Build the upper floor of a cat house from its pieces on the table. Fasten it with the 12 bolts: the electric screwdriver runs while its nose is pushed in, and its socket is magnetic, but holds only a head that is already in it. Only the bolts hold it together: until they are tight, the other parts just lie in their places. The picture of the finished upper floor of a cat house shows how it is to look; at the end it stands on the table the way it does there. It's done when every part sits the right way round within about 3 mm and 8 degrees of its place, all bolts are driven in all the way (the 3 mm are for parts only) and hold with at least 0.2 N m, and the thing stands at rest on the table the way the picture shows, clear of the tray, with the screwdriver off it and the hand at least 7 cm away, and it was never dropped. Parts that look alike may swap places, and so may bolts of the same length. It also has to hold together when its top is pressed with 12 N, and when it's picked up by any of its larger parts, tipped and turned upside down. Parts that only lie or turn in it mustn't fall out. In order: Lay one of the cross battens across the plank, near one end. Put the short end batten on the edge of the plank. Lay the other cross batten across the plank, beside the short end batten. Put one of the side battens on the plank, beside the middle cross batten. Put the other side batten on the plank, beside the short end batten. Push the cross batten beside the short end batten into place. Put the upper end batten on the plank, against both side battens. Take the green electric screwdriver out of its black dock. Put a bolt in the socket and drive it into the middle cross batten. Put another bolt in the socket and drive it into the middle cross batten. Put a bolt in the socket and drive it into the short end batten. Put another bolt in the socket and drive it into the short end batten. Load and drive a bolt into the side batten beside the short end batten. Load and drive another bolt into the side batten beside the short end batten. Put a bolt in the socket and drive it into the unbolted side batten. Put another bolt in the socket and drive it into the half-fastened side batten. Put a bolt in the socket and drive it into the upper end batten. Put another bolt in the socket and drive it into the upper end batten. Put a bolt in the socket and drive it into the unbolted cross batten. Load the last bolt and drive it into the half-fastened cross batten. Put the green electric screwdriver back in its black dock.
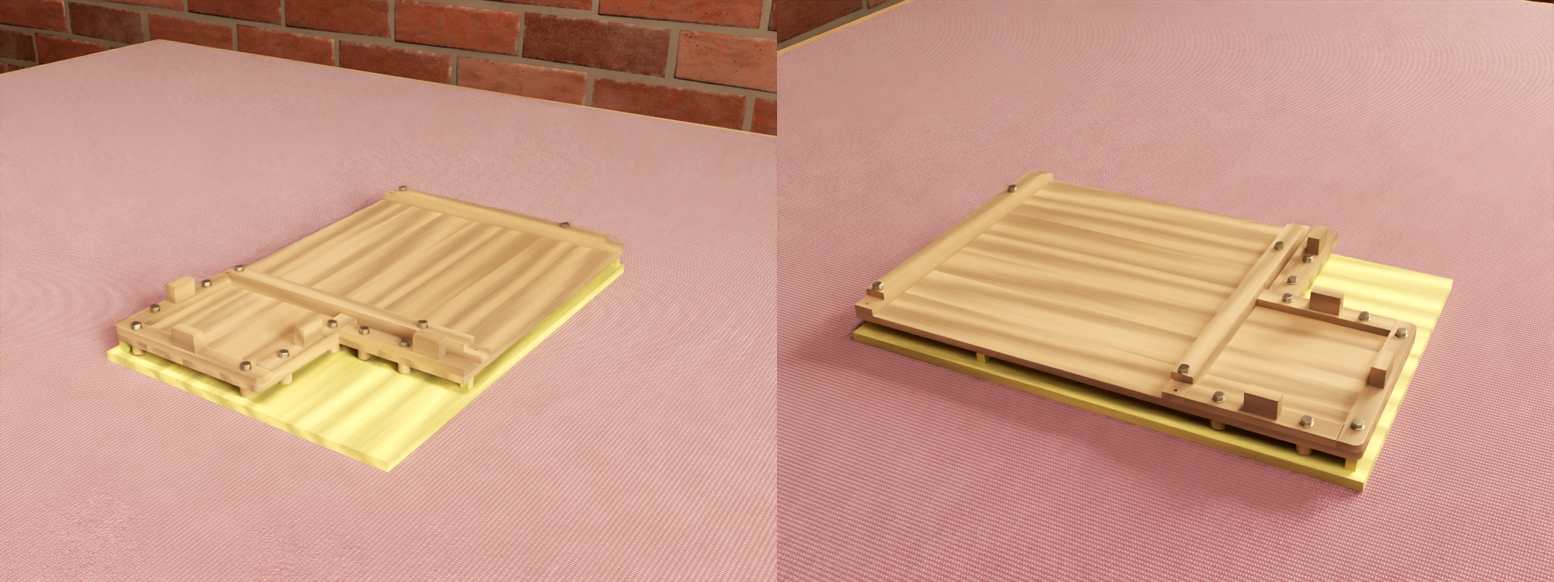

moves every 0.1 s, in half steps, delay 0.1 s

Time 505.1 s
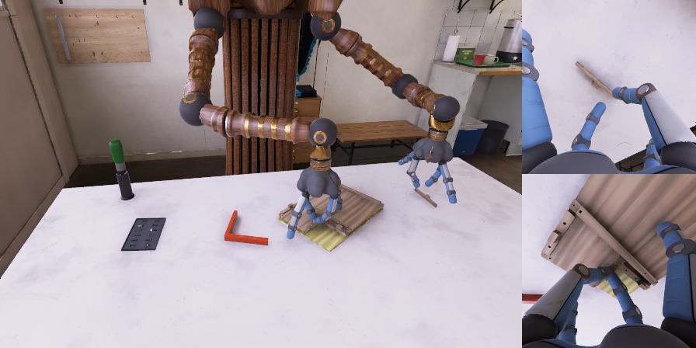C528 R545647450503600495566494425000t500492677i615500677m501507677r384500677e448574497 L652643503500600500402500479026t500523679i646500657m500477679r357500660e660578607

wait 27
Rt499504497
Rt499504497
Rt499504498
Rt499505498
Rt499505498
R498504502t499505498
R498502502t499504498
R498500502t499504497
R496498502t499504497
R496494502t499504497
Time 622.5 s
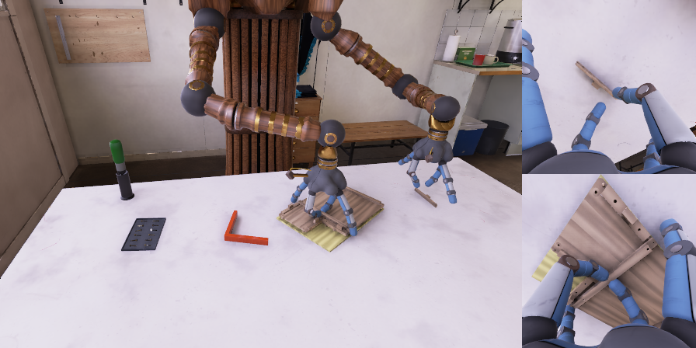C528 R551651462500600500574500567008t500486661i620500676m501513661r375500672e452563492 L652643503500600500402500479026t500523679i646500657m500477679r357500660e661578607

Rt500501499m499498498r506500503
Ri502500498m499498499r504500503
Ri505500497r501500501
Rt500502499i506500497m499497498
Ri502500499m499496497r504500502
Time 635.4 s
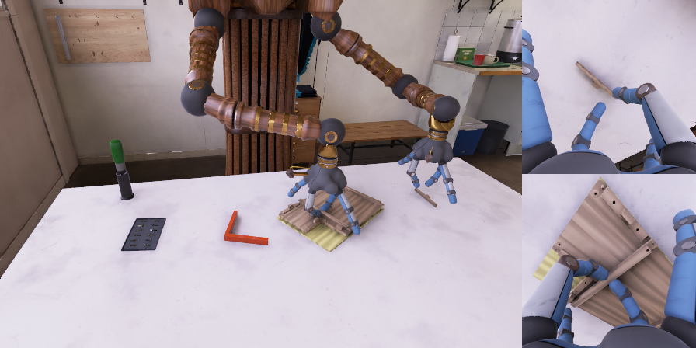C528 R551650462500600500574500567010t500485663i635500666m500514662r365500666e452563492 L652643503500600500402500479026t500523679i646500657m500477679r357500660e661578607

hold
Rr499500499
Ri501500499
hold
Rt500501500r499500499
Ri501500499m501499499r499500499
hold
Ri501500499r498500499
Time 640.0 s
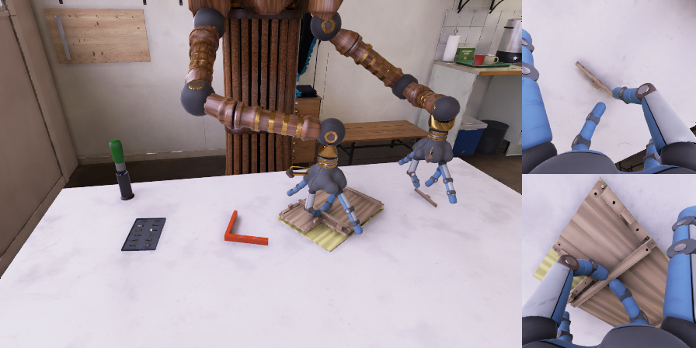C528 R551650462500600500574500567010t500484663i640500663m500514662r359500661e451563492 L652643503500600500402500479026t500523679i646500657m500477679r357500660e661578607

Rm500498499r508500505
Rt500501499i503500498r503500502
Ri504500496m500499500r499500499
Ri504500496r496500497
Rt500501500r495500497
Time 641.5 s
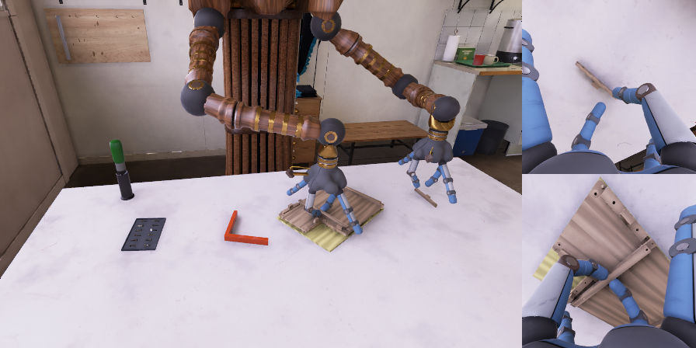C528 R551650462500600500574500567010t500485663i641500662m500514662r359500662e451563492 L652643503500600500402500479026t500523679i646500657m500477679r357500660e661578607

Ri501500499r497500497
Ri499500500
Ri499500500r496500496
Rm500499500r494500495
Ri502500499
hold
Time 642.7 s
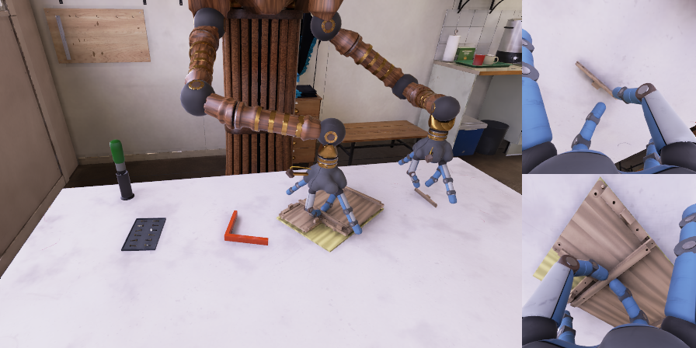C528 R551650462500600500574500567011t500485663i643500660m500515663r360500663e451563492 L652643503500600500402500479026t500523679i646500657m500477679r357500660e661578607

Ri499500500
Rm500499499
hold
hold
hold
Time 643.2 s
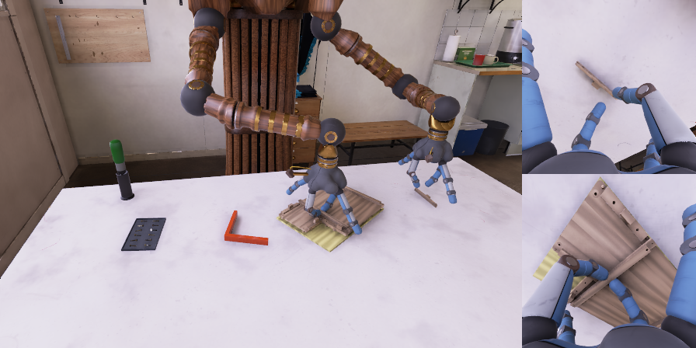C528 R551650462500600500574500567011t500485663i643500660m500515663r360500663e451563492 L652643503500600500402500479026t500523679i646500657m500477679r357500660e661578607

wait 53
R498498500
R498498498500498500500
hold
R496500500500498500500
hold
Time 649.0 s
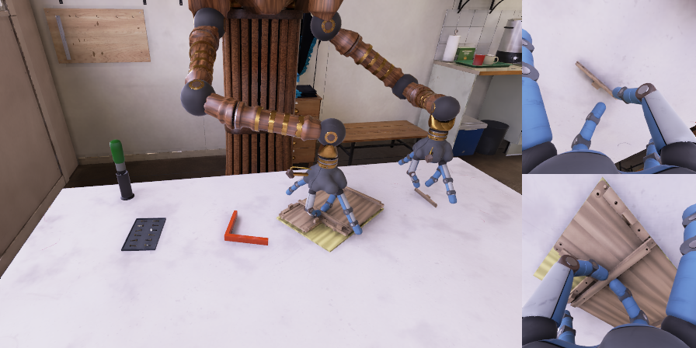C528 R551650462500600500573500568011t500485663i643500660m500515663r360500663e452563492 L652643503500600500402500479026t500523679i646500657m500477679r357500660e661578607

R496500500
hold
R498500502
hold
hold
hold
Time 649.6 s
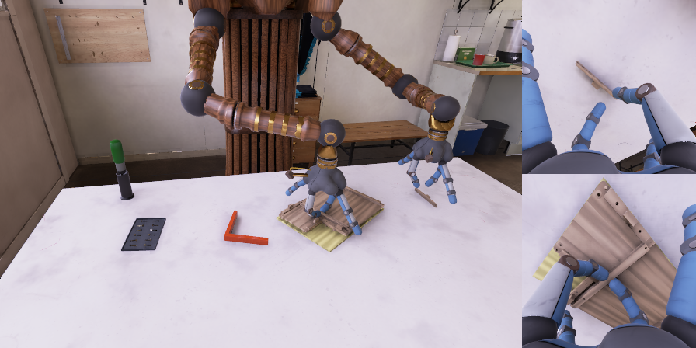C528 R551650462500600500573500568009t500485662i643500660m500514662r360500663e452563492 L652643503500600500402500479026t500523679i646500657m500477679r357500660e661578607

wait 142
Rt500499500i501500500m500501500r497500497
Rt500496501m500504501
Rt500493501i502500498m500507501r493500494
Rt500493500i502500498m500508500
Rm500505500r492500493
Rr497500497
hold
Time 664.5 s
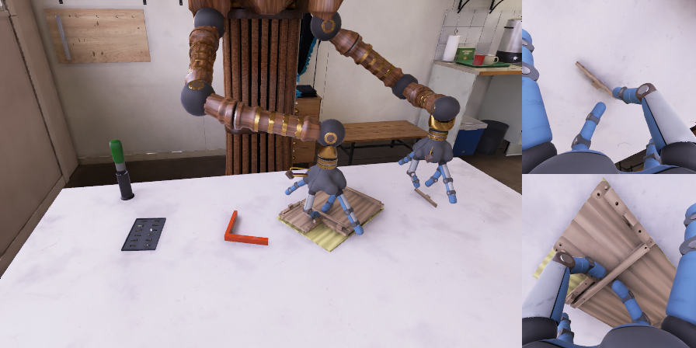C528 R551650462500600500573500568025t500478663i645500658m500522662r355500658e452563492 L652643503500600500402500479026t500523679i646500657m500477679r357500660e661578607

hold
hold
R498496502
R498492500
R498488500
R498488500
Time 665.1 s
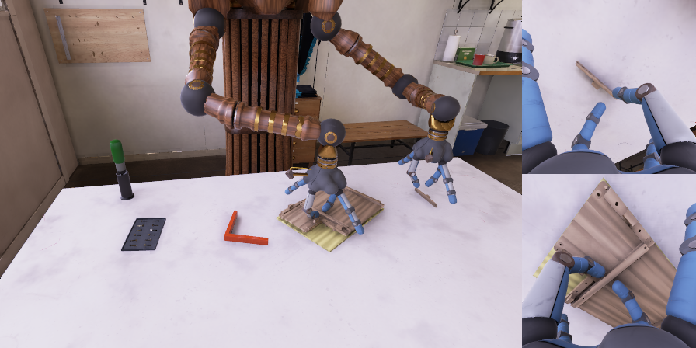C528 R551650462500600500573500568026t500477663i646500657m500522663r354500657e452563492 L652643503500600500402500479026t500523679i646500657m500477679r357500660e661578607

hold
hold
hold
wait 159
R498494502
R498486500
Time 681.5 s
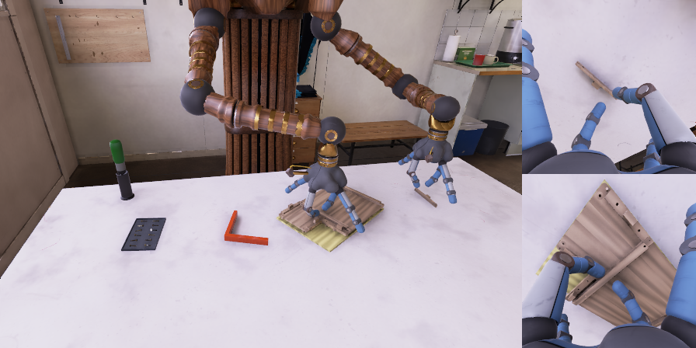C528 R551648462500600500573500568026t500477663i646500657m500522663r354500657e451562491 L652643503500600500402500479026t500523679i646500657m500477679r357500660e661578607

R496474500e503484494
R496464500
R498464500
R498474502
R496484502
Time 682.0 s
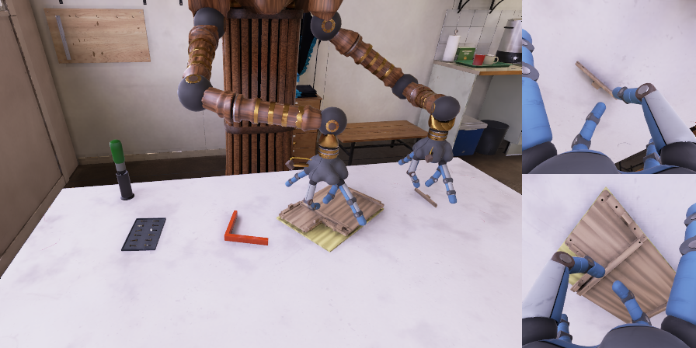C528 R551641461500600500573500568026t500477663i646500657m500522663r354500657e450559490 L652643503500600500402500479026t500523679i646500657m500477679r357500660e660578607

hold
hold
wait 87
L498500502
L498506502
L498512502
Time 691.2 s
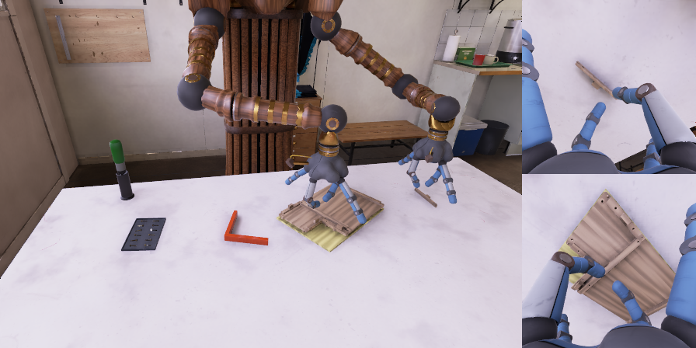C528 R550640461500600500573500568026t500477663i646500657m500522663r354500657e450558490 L652643503500600500402500479026t500523679i646500657m500477679r357500660e660578607

L498516500
L498518500
L498516500
L498512502
L498510504
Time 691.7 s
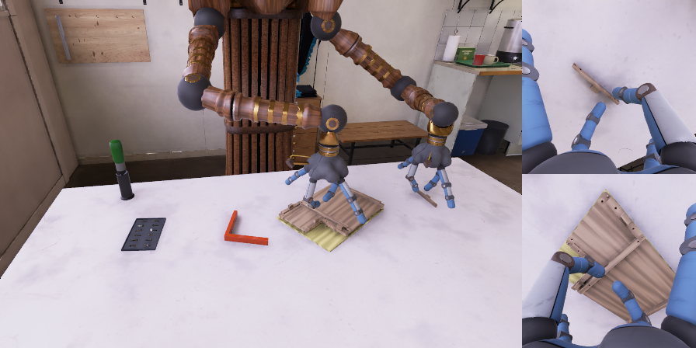C528 R550640461500600500573500568026t500477663i646500657m500522663r354500657e450558490 L652648503500600500402500479026t500523679i646500657m500477679r357500660e659580607

L498508502
L496504502
hold
hold
Lt500498500m500502500r497500497
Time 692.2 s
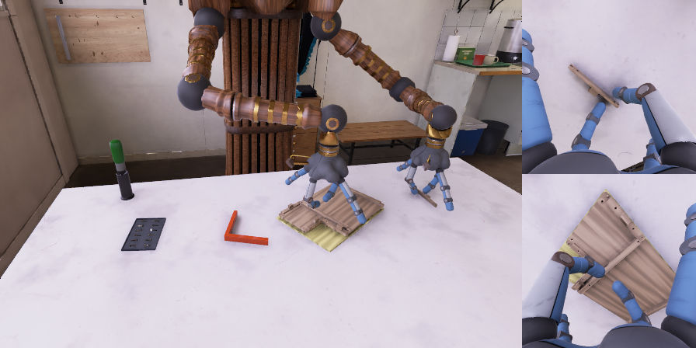C528 R550640461500600500573500568026t500477663i646500657m500522663r354500657e450558490 L652651504500600500402500479026t500523679i646500657m500477679r357500660e658582608

Lt500495500m500505500
Lt500495500m500505500
Lt500495500m500506500
Lt500495500m500506500
Lt500495500m500506500
Lt500495500m500506499
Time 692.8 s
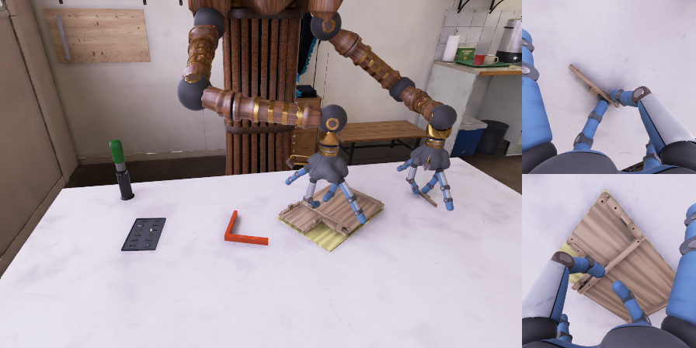C528 R550640461500600500573500568026t500477663i646500657m500522663r354500657e450558490 L652651504500600500402500479012t500516679i646500657m500484680r358500661e658582608

Lt500495500m500507499
Lt500495500m500506500
Lt500498499m500503499
Lt500494495i497500503m500510493r498500498
Lt500489492i493500506m500517488r502500502
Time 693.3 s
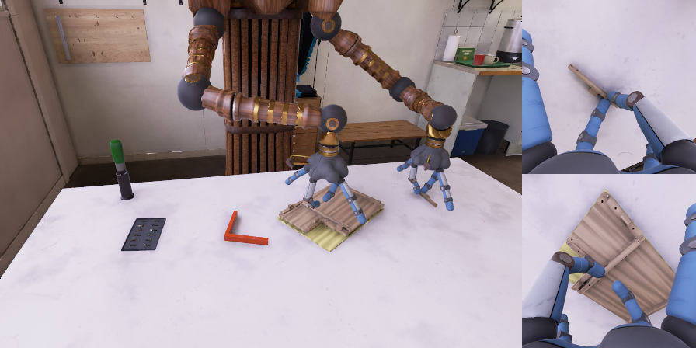C528 R550640461500600500573500568026t500477663i646500657m500522663r354500657e450558490 L652651504500600500402500479001t500510680i646500657m500490681r358500661e658582608

Lt500487492i492500506m500519487r506500505
Li492500506m500518488r508500506
Li492500506r508500506
Li492500505r506500504
Li492500505r506500504
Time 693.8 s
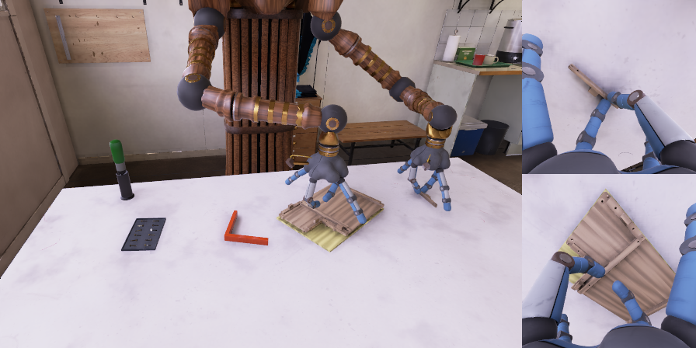C528 R550640461500600500573500568026t500477663i646500657m500522663r354500657e450558490 L652651504500600500402500479000t500510678i637500665m500491678r365500667e658582608

Li492500505r505500503
Li492500505r505500503
Rt500496504m500505504 Li491500505r504500503
Rt500476515m500524515 Li491500504r504500502
Rt500448519m500550519 Li493500503r502500501
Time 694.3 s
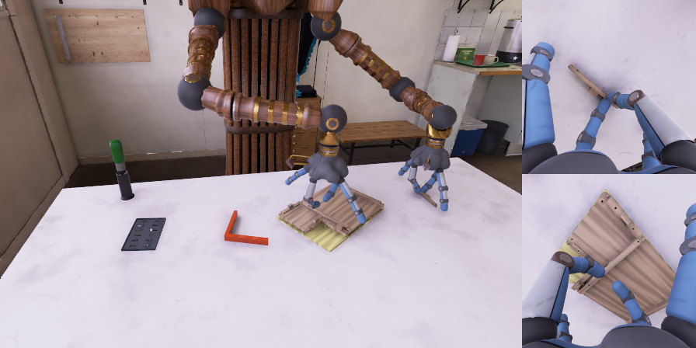C528 R550640461500600500573500568028t500476664i646500657m500523663r354500657e450558490 L652651504500600500402500479000t500509678i623500674m500491678r373500672e658582608

Rt500431512m500569512 Lr499500499
Rt500445502m500562502 Lr502500501
Rt500465496m500540496
hold
Lr502500501
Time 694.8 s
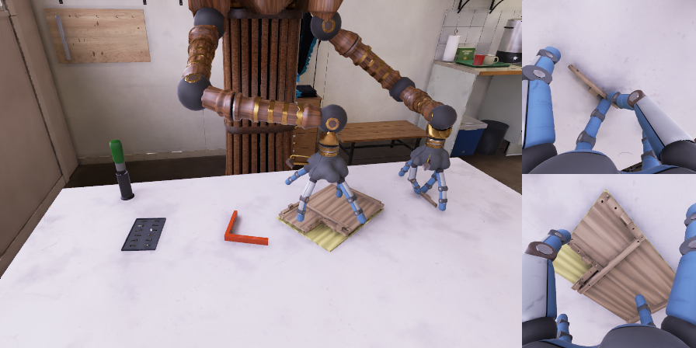C528 R550640461500600500573500568188t500397681i646500657m500604681r354500657e450558490 L652651504500600500402500479000t500509678i616500676m500491678r377500674e658582608

hold
hold
Lr502500500
hold
Lr502500501
Lr504500502
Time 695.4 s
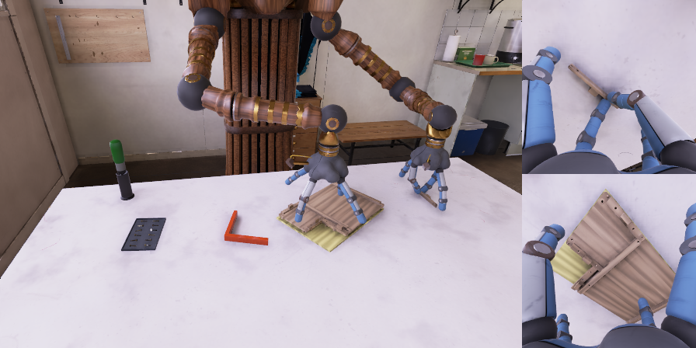C528 R550640461500600500573500568196t500390679i646500657m500609679r354500657e450558490 L652651504500600500402500479000t500509678i616500676m500491678r380500675e658582608

hold
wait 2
Rt500501500
R494492505t500506500m500494500 L498494500
R487480508t500512500m500489500 L498488500
R475460509502500498500t500511500m500489500 L492476499e507488489
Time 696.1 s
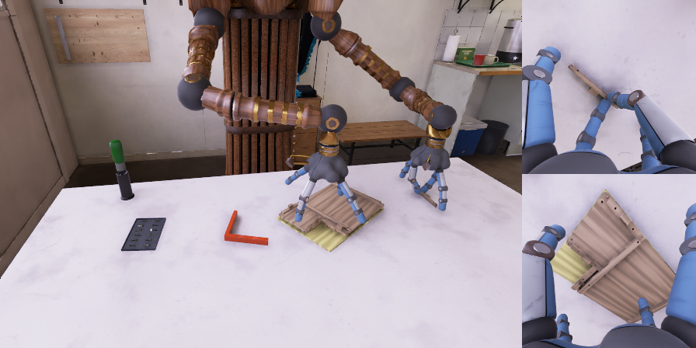C528 R550640462500600500573500568196t500391679i646500657m500609679r354500657e450558490 L652651504500600500402500479000t500509678i616500676m500491678r384500677e658582608

R459436515504502496500t500509499m500490499 L483464496
R445422514505510487500t500506500m500489500e423484498 L467452492
R437422513509516477500t500505500m500489500 L448442488500502500500
R435422511517524468500t500506500m500488500 L434442483498512502500e504484465
R437426511522530459500t500507500m500489500 L425450480496524504500
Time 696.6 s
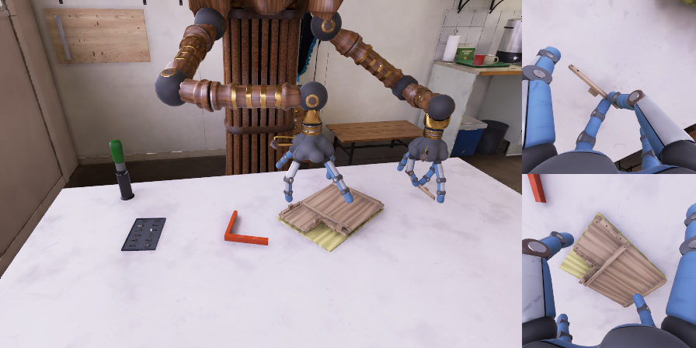C528 R539622465510599503577490563162t500408679i646500657m500589679r354500657e430555490 L645640501501600500402500480000t500509678i616500676m500491678r384500677e660579605

R437426513525534453500t500507500m500489500 L423460478495540509500
R436422517527536451500t500508500m500488500e388568579 L423470476491554513500e503486470
R440424519527532453500t500508500m500488500 L423474476489564513500
R450434518525528457500t500508500m500488500 L425478476487568513500
R472458515520522466500t500508500m500488500 L424482472485568514500e496492468
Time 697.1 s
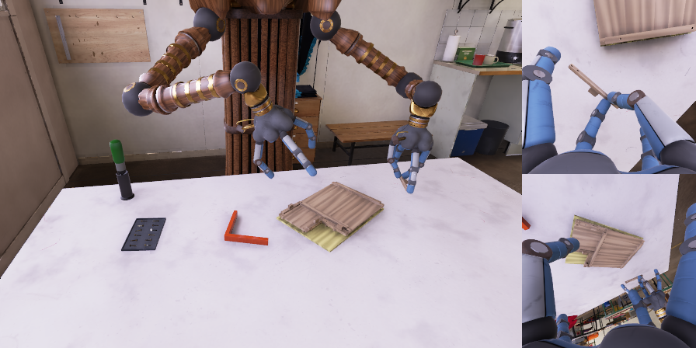C528 R523601469553584513578446531132t500420679i646500657m500571679r354500657e399571509 L624629495491599495403493522000t500509678i616500676m500491678r384500677e661575597

R493488513515514476500t500508500m500488500 L424484472483568514500
R511512511509508487500t500508500m500488500 L425484476481568512500
R525530509t500511500m500488500 L425480478479566512500e495496472
R525530509t500512500m500487500 L423474480475566513500
R517520508t500512500m500487500 L421474481473570511500
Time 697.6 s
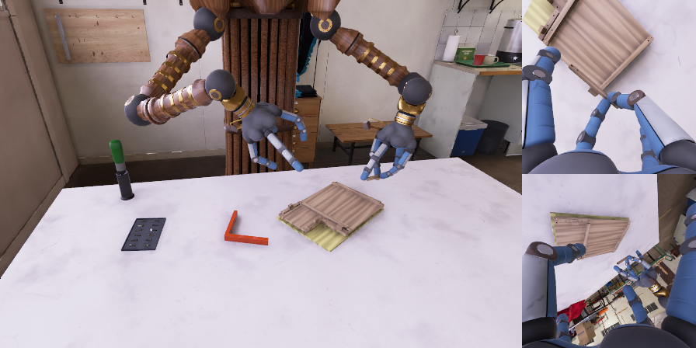C528 R523598472569571514569429514101t500433679i646500657m500553679r354500657e395584521 L602624487475596490439492579000t500509678i616500676m500491678r384500677e660573589

R507508505t500512500m500487500 L421476479471570511500
Rt500513500m500487500 L423478478471566509500e488500467
Rt500513500m500487500 L423480478469562510500
R500498502t500513500m500487500 L425482478467560510500
Rt500513500m500493500 L425482478465560508500
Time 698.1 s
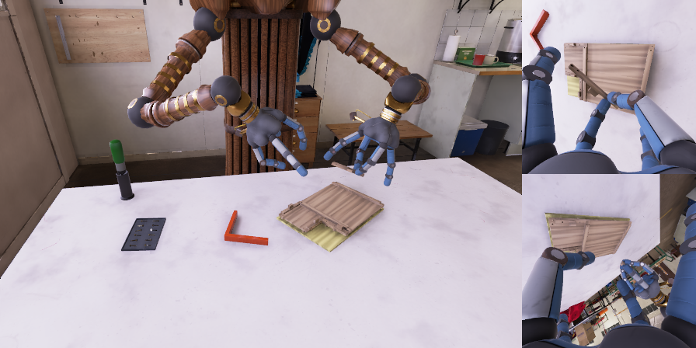C528 R526601473569571514569429514060t500454679i646500657m500534680r354500657e397585521 L580618480458590487500515599000t500509678i616500676m500491678r384500677e657573581

Rt500513500m500493499 L427480476463560508500e480504464
Rt500513499 L427478476463560508500
Rt500502499m500496499 L427478478461558508500
Rt500503498i497500503m500492497r503500502 L427478478457556509500
Rt500506497i494500505m500487494r507500506 L427478480455554507500
